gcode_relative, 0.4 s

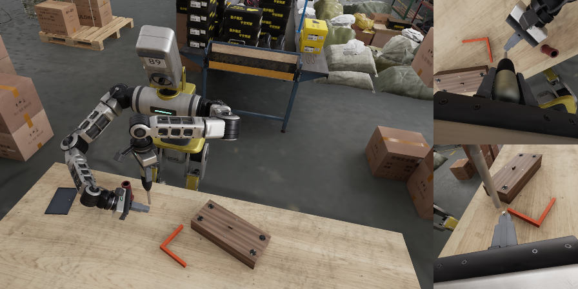R 455 40 152, -30 83 -48, 94 34 0, 0. L 445 55 344, 0 0 -100, -69 -72 0, 36. Base. Camera 1074 384 1077, -75 -11 -65, -20 98 7

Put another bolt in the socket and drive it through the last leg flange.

T1 G91 G1 X1.0 Y-3.6 Z0.4
T2 G91 G1 X0.0 Y0.0 Z0.0 A0.0 B0.0 C0.0 S25.6
